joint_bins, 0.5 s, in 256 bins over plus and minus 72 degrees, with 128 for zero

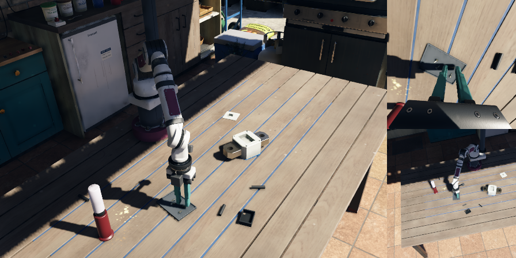R joints 35 53 83 -14 52 27, 386 -276 28, 0 -1 -100, 97 25 -1, 19. Camera 943 -900 860, -52 65 -56, 80 60 -4

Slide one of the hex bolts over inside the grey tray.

128 131 127 130 126 125 61
